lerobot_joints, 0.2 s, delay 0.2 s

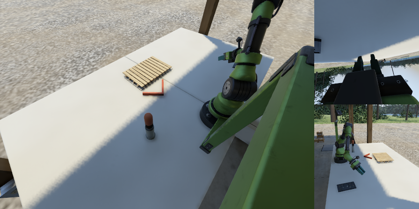R joints 59 37 -27 116 94 55 32, 192 -468 822, 62 -44 -65, 58 81 0, 25. Camera 29 445 1297, 40 -44 -80, -74 -67 0
{"j1.pos": 58.5, "j2.pos": 37.3, "j3.pos": -27.1, "j4.pos": 115.5, "j5.pos": 93.8, "j6.pos": 54.8, "j7.pos": 31.7, "grip.pos": 26}

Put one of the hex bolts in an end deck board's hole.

{"j1.pos": 55.6, "j2.pos": 50.5, "j3.pos": -43.7, "j4.pos": 112.7, "j5.pos": 106.5, "j6.pos": 73.6, "j7.pos": 26.3, "grip.pos": 26}
